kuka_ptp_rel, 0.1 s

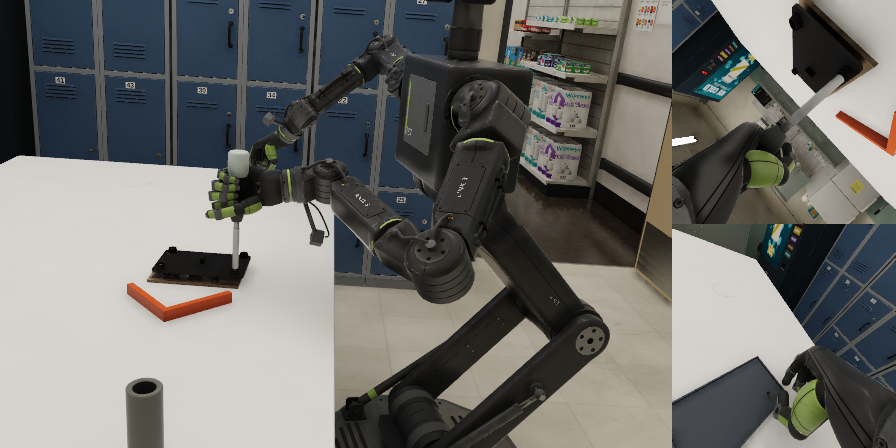R joints 32 102 -65 118 32 -49 112, 360 -535 41, 17 6 -98, 55 -83 4, 0, tips 17 36 106, 19 59 108, 7 44 74, -10 40 66, -21 39 59. L joints 36 43 -59 127 -21 -66 -24, 525 168 166, 86 51 -6, -49 85 16, 0, tips 35 -64 103, 20 -37 69, 5 -36 69, -9 -31 66, -21 -29 64. Torso joints 348. Base. Camera 553 1269 507, -22 -92 -31, -98 21 7

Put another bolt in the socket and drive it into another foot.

R: GRIP(0.6)
L: PTP_REL {A1 0.02, A2 -0.10, A3 -0.03, A4 0.13, A5 0.00, A6 -0.20, A7 -0.10}
L: SET_ring({ring_x -1.0, ring_y -0.1, ring_z 0.0})
